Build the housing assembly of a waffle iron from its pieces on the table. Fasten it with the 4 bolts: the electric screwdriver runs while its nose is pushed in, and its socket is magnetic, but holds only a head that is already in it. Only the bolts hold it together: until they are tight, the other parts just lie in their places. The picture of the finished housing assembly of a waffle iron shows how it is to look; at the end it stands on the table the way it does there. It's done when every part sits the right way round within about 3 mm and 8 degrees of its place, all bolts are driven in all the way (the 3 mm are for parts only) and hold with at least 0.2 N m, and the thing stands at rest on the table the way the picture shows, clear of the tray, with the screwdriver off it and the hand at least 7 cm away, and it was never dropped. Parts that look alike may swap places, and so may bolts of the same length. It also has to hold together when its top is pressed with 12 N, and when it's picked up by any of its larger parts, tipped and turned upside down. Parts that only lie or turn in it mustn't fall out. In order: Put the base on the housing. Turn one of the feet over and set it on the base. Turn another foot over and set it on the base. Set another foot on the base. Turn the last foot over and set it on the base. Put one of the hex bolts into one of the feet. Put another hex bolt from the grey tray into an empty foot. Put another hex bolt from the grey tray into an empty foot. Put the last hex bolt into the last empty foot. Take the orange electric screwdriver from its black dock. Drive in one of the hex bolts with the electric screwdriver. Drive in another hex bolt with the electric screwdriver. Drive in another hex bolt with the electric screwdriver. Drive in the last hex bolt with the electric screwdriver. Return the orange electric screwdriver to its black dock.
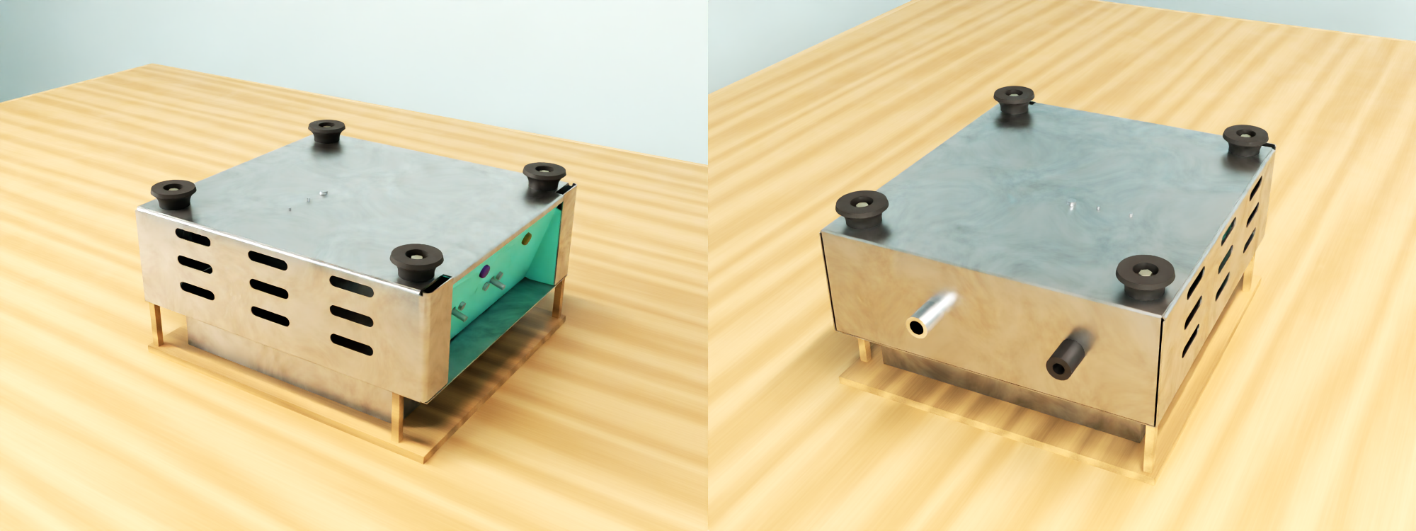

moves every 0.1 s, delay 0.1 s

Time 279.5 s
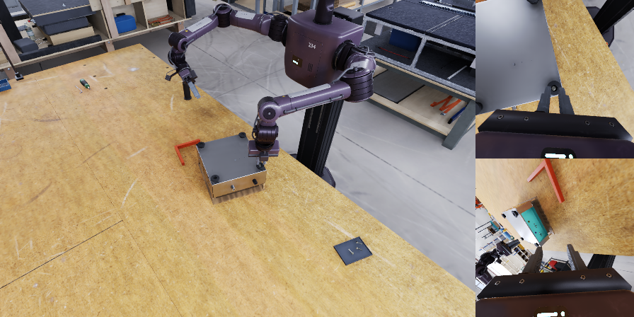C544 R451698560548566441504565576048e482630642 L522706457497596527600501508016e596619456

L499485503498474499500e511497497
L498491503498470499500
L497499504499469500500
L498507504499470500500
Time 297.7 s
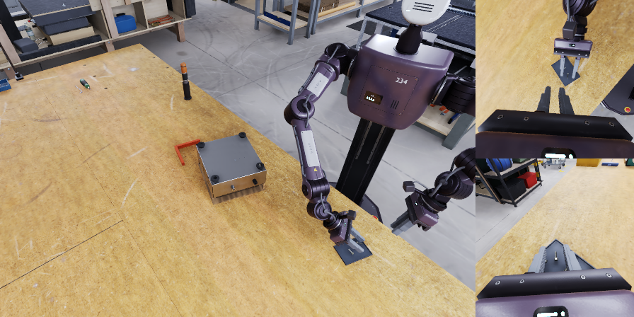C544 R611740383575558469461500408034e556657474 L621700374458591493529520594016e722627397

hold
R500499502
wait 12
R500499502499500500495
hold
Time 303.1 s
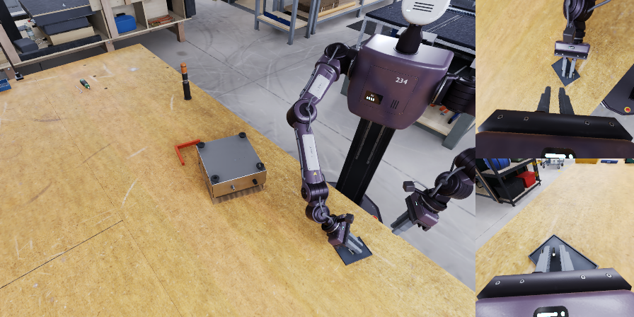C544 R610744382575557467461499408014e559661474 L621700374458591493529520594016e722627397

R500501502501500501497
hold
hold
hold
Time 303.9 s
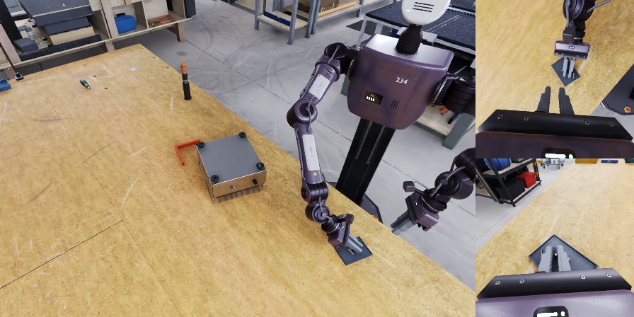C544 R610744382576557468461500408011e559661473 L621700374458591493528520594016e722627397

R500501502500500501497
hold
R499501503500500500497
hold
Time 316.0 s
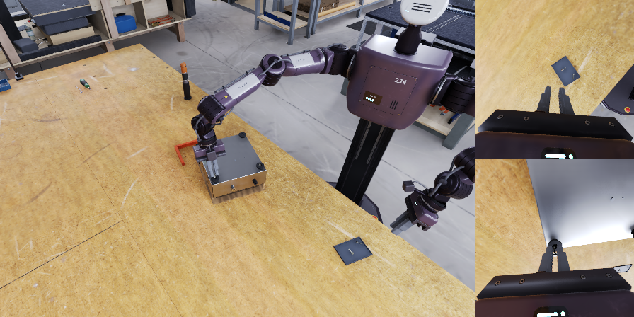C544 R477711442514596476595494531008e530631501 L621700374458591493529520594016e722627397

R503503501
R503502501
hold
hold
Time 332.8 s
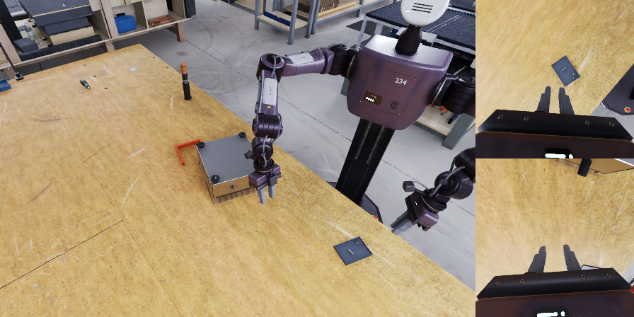C544 R531714411515596476568507573034e531630500 L621700374458591493529520594016e722628397

R541506484493467501500
R541506484492467501500
R541506484491467501500e511500481
R540507485490467501500
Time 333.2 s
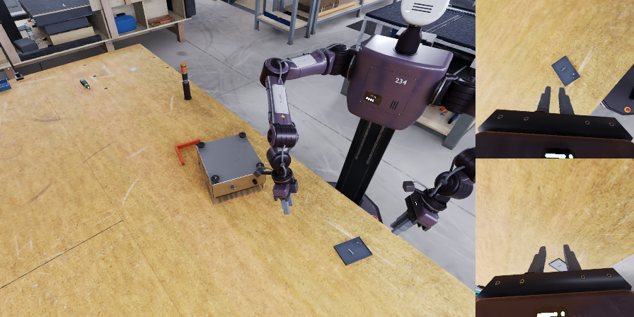C544 R549717404527593476523518596034e534631493 L621700374458591493529520594016e722628397

R538506486488468501500
R538507487488468501500
R538508488487468501500
R537507488486469501500
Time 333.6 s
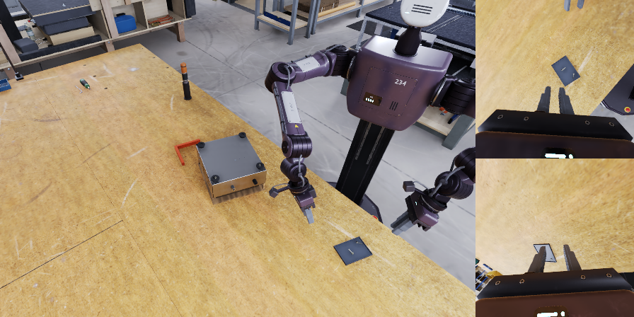C544 R567720397537590476474535590034e539632487 L621700374458591493528520594016e722628397

R535507490485470501500
R533507491484470501500e512503485
R531508493484470501500
R529507492483470501500
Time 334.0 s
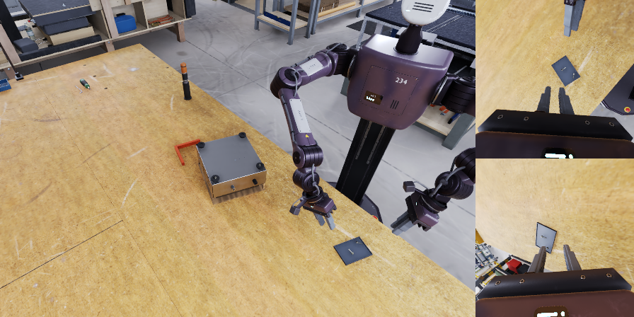C544 R580723392546585475441550563034e542633482 L621700374458591493528520594016e722627397

R528507494482471501500
R527504494480472502500
R526505495480472502500
R525506497480473501500
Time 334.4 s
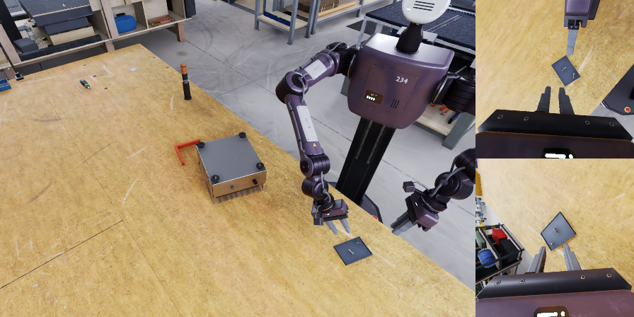C544 R594727388557579476420560508034e548635476 L621700374458591493529520594016e722626397

R523506497479473501500
R520505497478474501500
R517504499477475501500
R516504501477475501500
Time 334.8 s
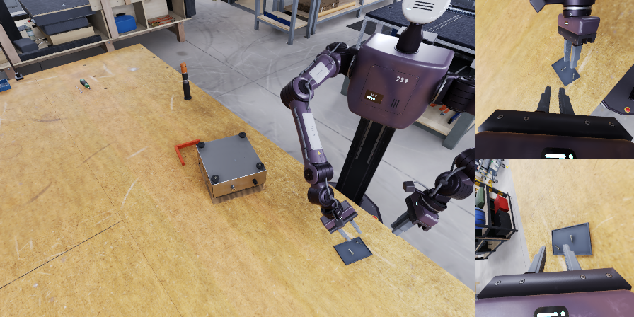C544 R604730387566571476427552457034e552639473 L621700374458591493528520594016e722626397

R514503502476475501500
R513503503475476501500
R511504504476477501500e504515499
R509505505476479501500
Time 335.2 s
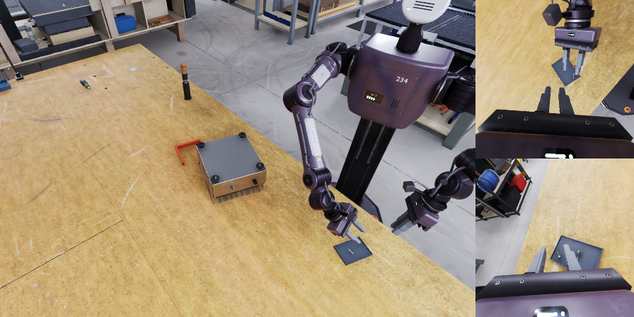C544 R610732387573564477450527417034e554643472 L621700374458591493529520594016e722627397

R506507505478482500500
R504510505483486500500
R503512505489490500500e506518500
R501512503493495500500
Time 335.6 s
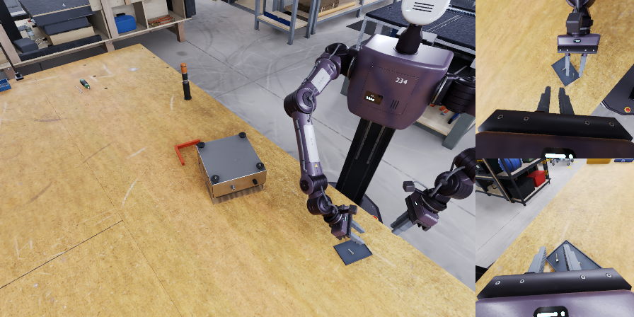C544 R612736389578558478471503404034e555649472 L621700374458591493529520594016e722627397

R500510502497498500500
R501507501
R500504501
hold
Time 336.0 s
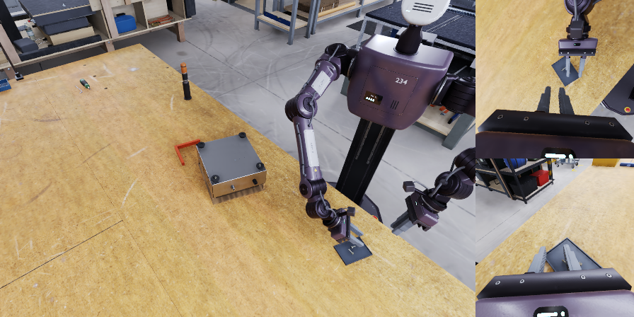C544 R612740389579558478473500404034e557652472 L621700374458591493528520594016e722627397

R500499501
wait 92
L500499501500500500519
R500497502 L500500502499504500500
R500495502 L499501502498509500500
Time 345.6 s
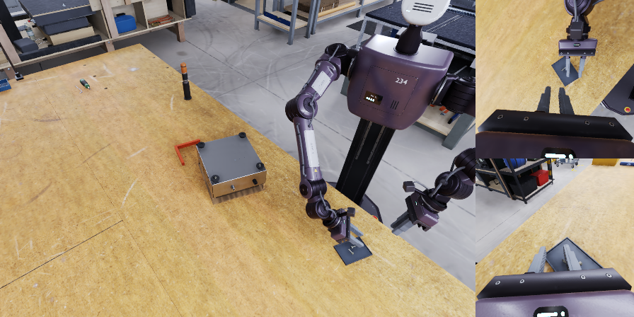C544 R612740389579558478473501404034e557652472 L621700374458591494529520593016e722627397

R500491501 L498503502497515500500
R501489502 L497506503495522501500
R498487503500500501500 L495508503493528502500
R496486505501500502500 L494508503492532502500
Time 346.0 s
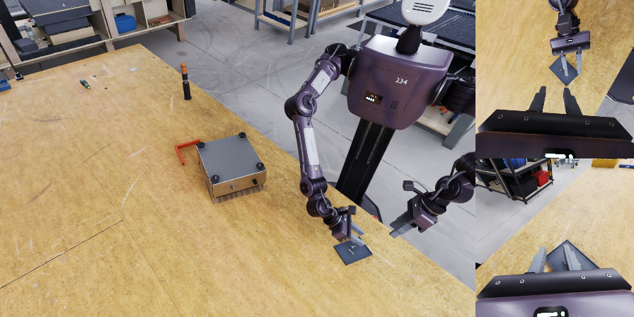C544 R612737389579558478473501404034e555648472 L620703375456590500554526580035e720628397

R491488508502501503500 L494509503492533503500
R485491511504502505500e490487506 L495510504492533504500e489498496
R480495515505502507500 L494510503491534506500
R477497517505502508500 L493509503491534507500
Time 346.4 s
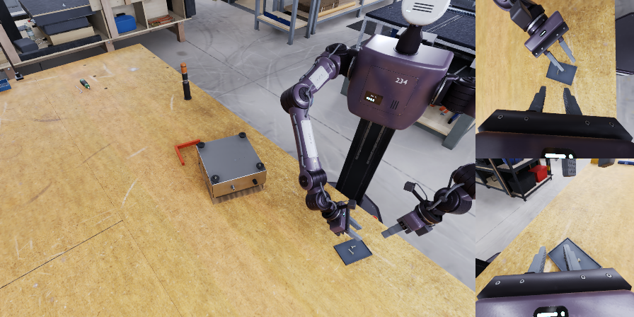C544 R608733392575563479471503404034e551643474 L618707376455589511581536546035e717628395

R474499518506503509500e490487508 L494510503491533507500
R473499518506503509500 L493511503491533509500
R473500520505502509500e491490509 L493511504491532510500
R474500520505502509500 L494512504491532510500
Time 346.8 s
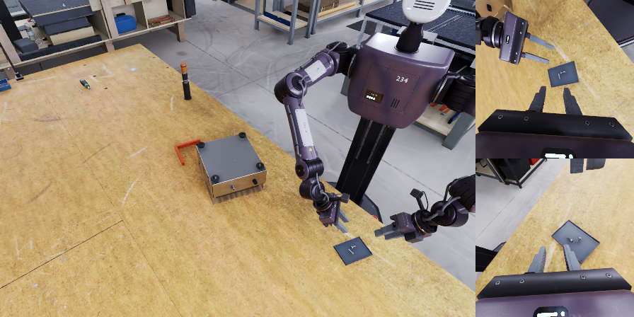C544 R595732400564575482465507406034e544634480 L614713376453585524586550489035e710627393

R474499519505503508500e492490509 L493511503490532512500
R473500519505503508500e491494510 L493511503491531513500
R473499519505503508500 L493509503491531514500
R473498519504502508500e494493509 L493509503490530515500
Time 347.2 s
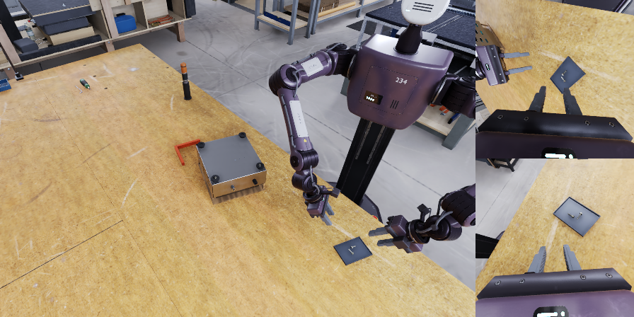C544 R585733407554583485461509408034e541631484 L611718377453581535563559449035e705629392

R473500519504502508500 L494511504491529515500e477501497
R474498517504503507500e495496508 L493510503491530516500
R474498517504503508500e493499509 L493509502490529518500
R474500519504503508500 L494511503491528518500e479513498
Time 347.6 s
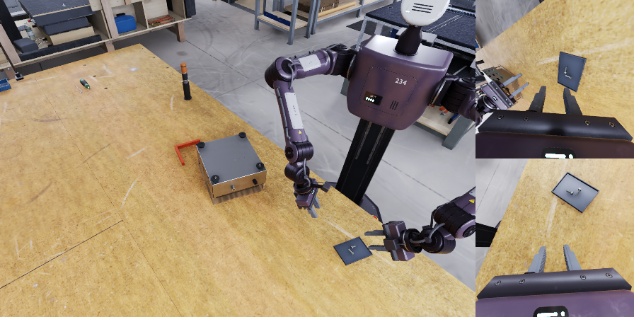C544 R571732416542590488455509411034e536627491 L608723378453575547510558419035e694630390

R475499519504503508500 L494509503491528519500
R474499519504503508500e496496507 L495511504491527520500
R474498519504503509500e494499508 L494509503491526521500
R474499520504504509500 L495510503492526522500
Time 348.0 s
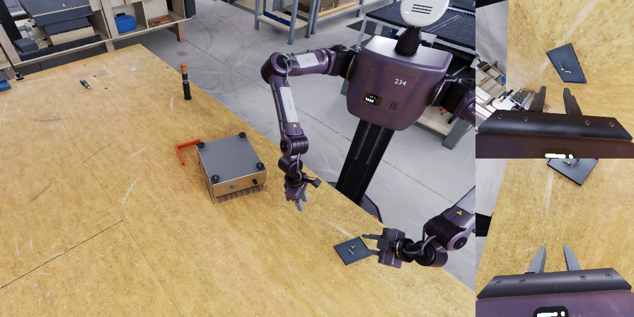C544 R559732424530595492450508414034e533625496 L605728379454568558459542419035e685634390

R473499520503504509500 L495509503492525522500
R472499520503504509500e496501509 L496509503492522522500
R472499519504504509500 L497510502494518519500
R474498519504504510500 L498513502495514514500
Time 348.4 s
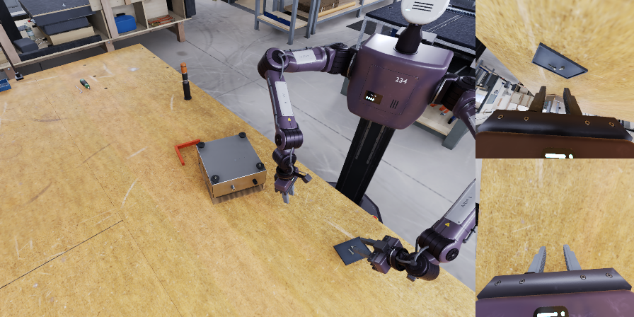C544 R547732432516599496444506418034e531624501 L603733380456560567423512437035e678643391

R477497516503503509500e498500505 L498514502497509509500
R480497514502503508500e496506506 L500513502498505505500
R485498512502503506500 L501510501
R490499508502502504500 L500506501
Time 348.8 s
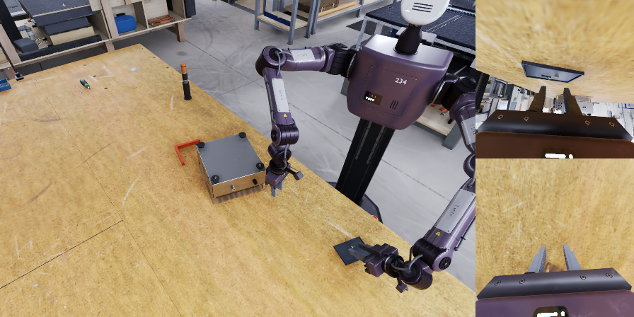C544 R537730439503600499439501421034e529624505 L602738380457557570415500448035e674649393

R495500505
R499499501500500501500
L501499501
hold
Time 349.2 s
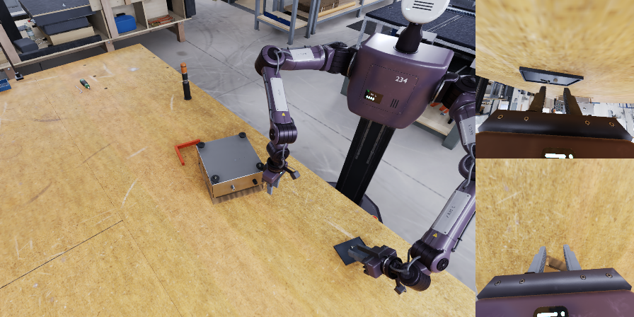C544 R535731440500600501438501421034e530624505 L602740380457557570415500448035e674650394

hold
R501499501
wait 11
L501499501500500500497
L501499502500501500496
L500499502500501501508
L500500502500502501500
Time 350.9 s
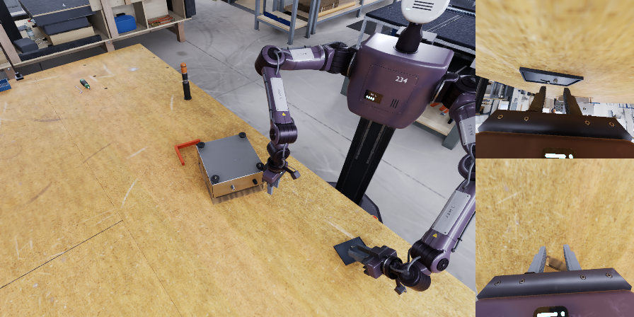C544 R535731440500600501438501421034e530624505 L602740380457557570414500448035e673651394

L500501503500503500497
L500501503500504500500
L500501503500504500500
L500501503500504500500
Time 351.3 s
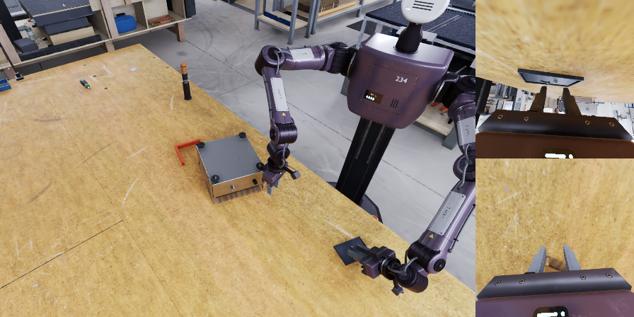C544 R535731440500600501438501421034e530624505 L602741380461557572412499453033e670654396

L501501503500504500500
L501503503500504500500
L501504503500503500508
L501504503500502500497
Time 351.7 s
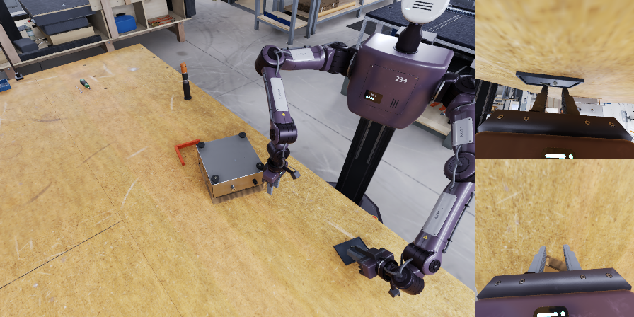C544 R535731440500600501438501421034e530624505 L601743381465557575409500458028e666658398

L501503502
L502503502
L501501502499500500508
L501500503499500500497
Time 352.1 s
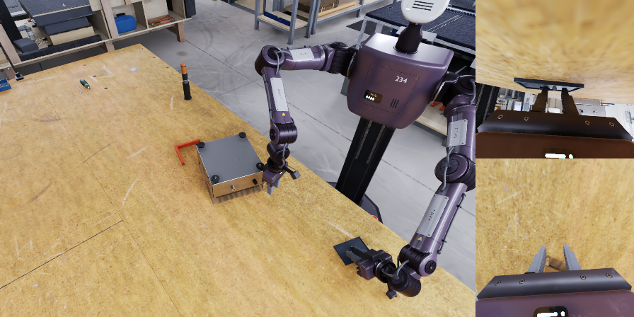C544 R535731440500600501438501421034e530624505 L601744381466557575409500459025e664661400

hold
hold
hold
L502500502500499500497
